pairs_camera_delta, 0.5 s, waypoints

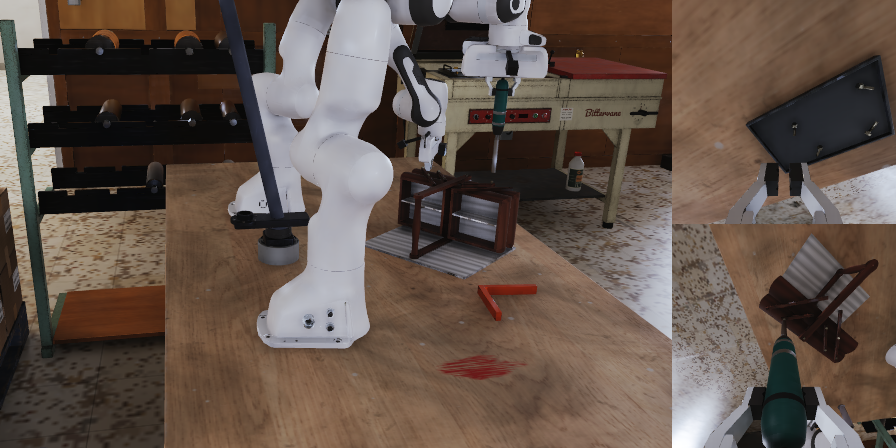R 402 -324 1710, -2 94 34, -100 -4 3, 30. L 306 -190 2329, -4 94 33, 30 -30 90, 9. Camera 674, 3 -94 -34

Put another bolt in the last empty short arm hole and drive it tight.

R: position x=+0 y=-1 z=+0 grip=-30 | L: position x=-2 y=+16 z=+18 rotation rx=+1.0 ry=+0.8 rz=+0.1 grip=+1
